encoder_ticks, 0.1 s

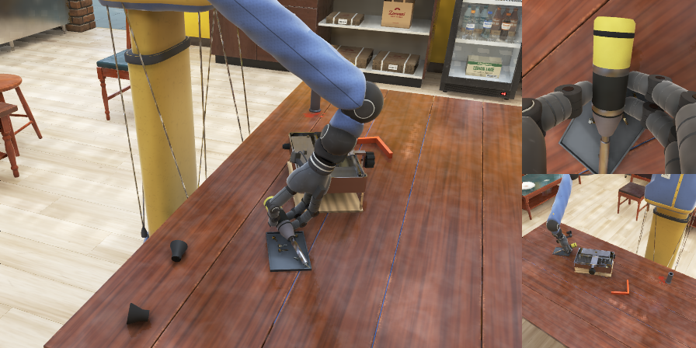R joints 71 56 -110 72 -78 5 57, 567 -647 56, -45 -4 -89, 58 75 -32, 31, tips 0 -27 176, 15 26 178, -15 26 178. Torso joints 924. Base. Camera 869 -1639 757, -30 82 -48, 94 35 1
2852,2688,793,2864,1160,2110,2700,31,0,-27,176,15,26,178,-15,26,178,924,0,0,2048

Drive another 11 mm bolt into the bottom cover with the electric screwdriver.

2881,2689,740,2887,1181,2106,2682,16,0,-5,168,15,11,174,-15,10,173,924,0,0,2048
